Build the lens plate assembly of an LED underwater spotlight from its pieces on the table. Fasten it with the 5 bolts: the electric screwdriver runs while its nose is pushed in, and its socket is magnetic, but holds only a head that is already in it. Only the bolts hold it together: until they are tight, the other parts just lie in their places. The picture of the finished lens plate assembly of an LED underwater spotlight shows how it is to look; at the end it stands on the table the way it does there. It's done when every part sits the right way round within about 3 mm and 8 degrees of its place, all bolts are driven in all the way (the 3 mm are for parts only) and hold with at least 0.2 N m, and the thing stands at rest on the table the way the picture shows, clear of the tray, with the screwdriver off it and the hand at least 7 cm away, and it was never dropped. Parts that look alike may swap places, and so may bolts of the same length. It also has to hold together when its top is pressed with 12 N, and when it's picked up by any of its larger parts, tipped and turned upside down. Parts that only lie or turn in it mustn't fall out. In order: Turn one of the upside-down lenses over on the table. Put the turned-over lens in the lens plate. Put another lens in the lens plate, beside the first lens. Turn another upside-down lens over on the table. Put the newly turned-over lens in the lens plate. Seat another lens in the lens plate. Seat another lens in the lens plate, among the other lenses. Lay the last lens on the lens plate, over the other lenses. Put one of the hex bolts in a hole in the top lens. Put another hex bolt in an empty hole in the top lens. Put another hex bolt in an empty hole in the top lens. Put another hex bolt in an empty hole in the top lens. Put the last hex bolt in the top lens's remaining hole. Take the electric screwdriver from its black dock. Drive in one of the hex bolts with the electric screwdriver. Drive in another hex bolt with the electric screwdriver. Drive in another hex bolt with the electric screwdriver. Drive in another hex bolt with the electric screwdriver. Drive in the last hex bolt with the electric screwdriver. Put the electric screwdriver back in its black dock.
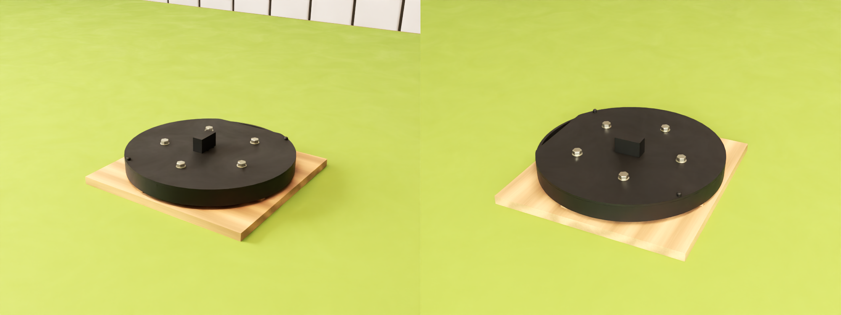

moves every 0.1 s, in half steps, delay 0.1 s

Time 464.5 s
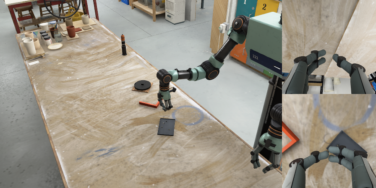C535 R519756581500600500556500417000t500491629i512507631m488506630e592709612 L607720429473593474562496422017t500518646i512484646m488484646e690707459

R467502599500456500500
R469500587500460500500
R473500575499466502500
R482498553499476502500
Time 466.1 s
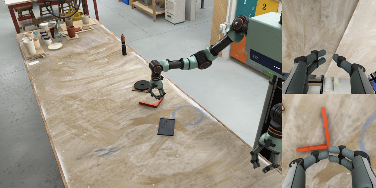C535 R509757609500600501586500449000t500491629i512507631m488506630e586702630 L607720429473593474562496422017t500518646i512484646m488484646e690707459

B500470500
R497502508498500499500 B500457500
B500446500
B500438499
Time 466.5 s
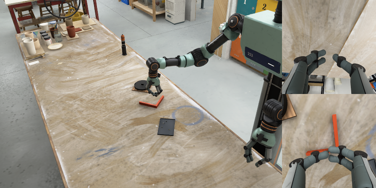C535 R503757620500600501586501449000t500491629i512507631m488506630e581702640 L601720440473593475562497422017t500518646i512484646m488484646e685707468

B500435499
B500434500
B500436500
B500443500
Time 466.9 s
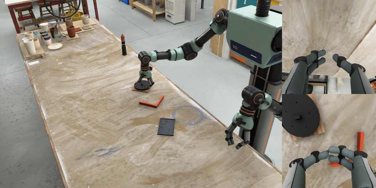C535 R490757645500600500586500449000t500491629i512507631m488506630e569702663 L588720465473593474562496422017t500518646i512484646m488484646e672707492

B500451499
B500460500
B500473500
B500487500
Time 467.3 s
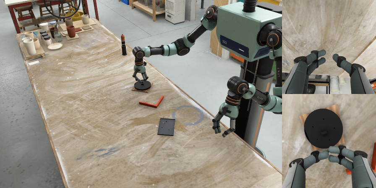C535 R481757662500600500586500449000t500491629i512507631m488506630e559702682 L579720483473593474562496422017t500518646i512484646m488484646e663707511

hold
hold
hold
R501500503
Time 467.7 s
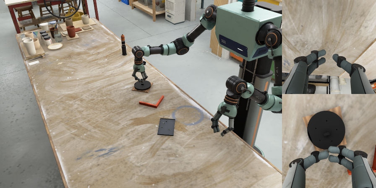C535 R481757663500600500586500449000t500491629i512507631m488506630e558702685 L579720483473593474562496422017t500518646i512484646m488484646e661706513

hold
hold
hold
hold
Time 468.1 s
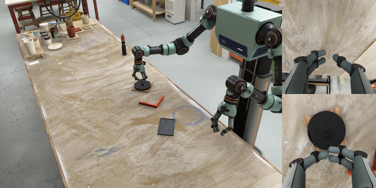C535 R481757664500600500586500449000t500491629i512507631m488506630e558702685 L578720484473593474562496422017t500518646i512484646m488484646e661707514

hold
hold
hold
hold
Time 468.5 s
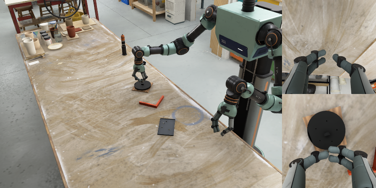C535 R481757664500600500586500449000t500491629i512507631m488506630e558702685 L579720483473593474562496422017t500518646i512484646m488484646e661707514

hold
hold
R503504499
R503512497
R506522496
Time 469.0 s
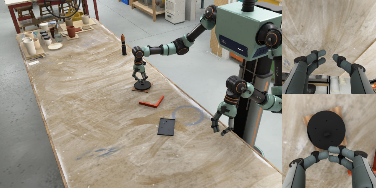C535 R481758663500600500586500449000t500491629i512507631m488506630e558702685 L579720484473593474562496422017t500518646i512484646m488484646e661707514

R506528496
R506532496
R506530496
R505520497499500502500
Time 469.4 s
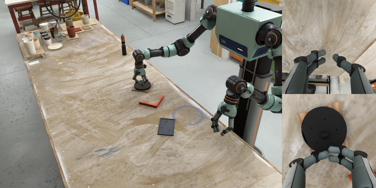C535 R482764662500600500586500449000t500491629i512507631m488506630e558703683 L579720483473593474562496422017t500518646i512484646m488484646e661707514

R503512499
hold
hold
hold
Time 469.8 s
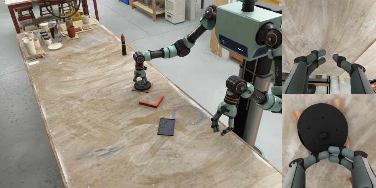C535 R482767662500600500586500449000t500491629i512507631m488506630e559704682 L579720483473593474562496422017t500518646i512484646m488484646e661707514

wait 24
R503500503
R504502506
R507506511
R510510514
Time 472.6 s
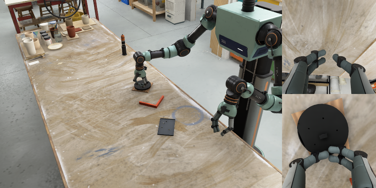C535 R482767663499600500586501449000t500491629i512507631m488506630e559704683 L579720483473593474562496422017t500518646i512484646m488484646e661707514

R510512514
R508510509
R504506506
R503504503
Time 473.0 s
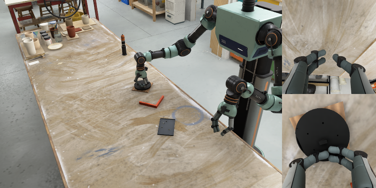C535 R484770665499600500586500449000t500491629i512507631m488506630e561704684 L579720484473593474562496422017t500518646i512484646m488484646e661707514

hold
R502500501
hold
Ri500499499
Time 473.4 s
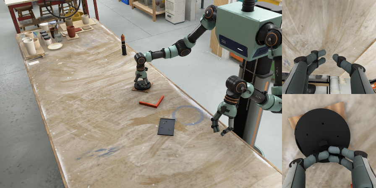C535 R484771665500600500586500449000t500491629i512507631m488506630e561704684 L579720483473593474562496422017t500518646i512484646m488484646e661707514

hold
Rt500499500i500501500m500501500
Rt500498500i500502500m500502500
Rt500496500i500504500m500504500
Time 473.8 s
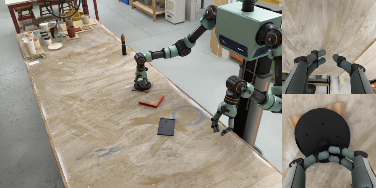C535 R484771665499600500586500449000t500491629i512507631m488506630e561704684 L579720483473593474562496422017t500518646i512484646m488484646e661707514

Ri500505500m500505500
Ri500503500
hold
hold
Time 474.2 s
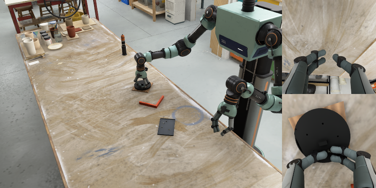C535 R484771665499600500586500449007t500487629i512512631m488511630e561704684 L579720484473593474562496422017t500518646i512484646m488484646e661707514

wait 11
R502500501
R502502501
hold
hold
Ri500501500
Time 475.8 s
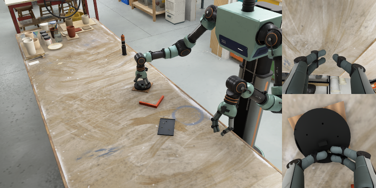C535 R484771665499600500586501449007t500487629i512511630m488511630e561704684 L579720483473593474562496422017t500518646i512484646m488484646e661707514

hold
hold
hold
Ri500501501
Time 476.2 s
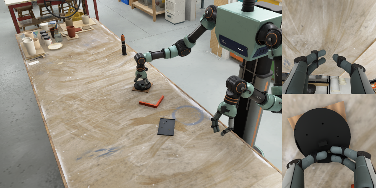C535 R484771665499600500586500449007t500487629i512512630m488511630e561704684 L579720483473593474562496422017t500518646i512484646m488484646e661707514

hold
R502496501
R502494501
R502490501
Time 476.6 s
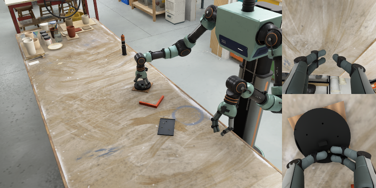C535 R484771665500600500586500449007t500487629i512512631m488511630e561704684 L579720483473593474562496422017t500518646i512484646m488484646e661707514

R502486501
R501486498
R497488495501502503500
R493490489503506503500
